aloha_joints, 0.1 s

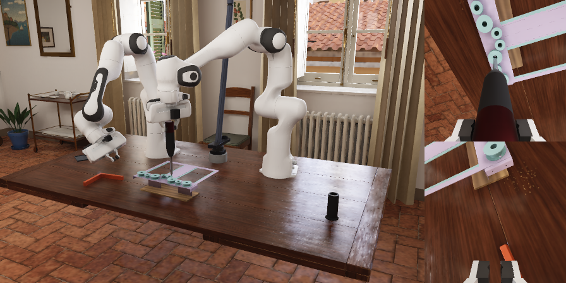R joints -32 13 23 146 61 51 54, 467 -313 109, 1 75 -66, 91 -28 -31, 10. L joints 8 4 27 118 -2 58 -75, 524 47 305, 0 0 -100, -94 35 0, 37. Camera 1797 916 669, -85 -45 -27, -46 89 -1
[0.133, 0.068, 0.465, 2.065, -0.031, 1.012, -1.308, 0.47, -0.551, 0.219, 0.397, 2.546, 1.062, 0.898, 0.947, 0.13]

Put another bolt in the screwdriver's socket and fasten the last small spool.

[0.134, 0.074, 0.465, 2.061, -0.034, 1.015, -1.309, 0.34, -0.573, 0.177, 0.325, 2.597, 0.945, 0.853, 1.026, 0.13]
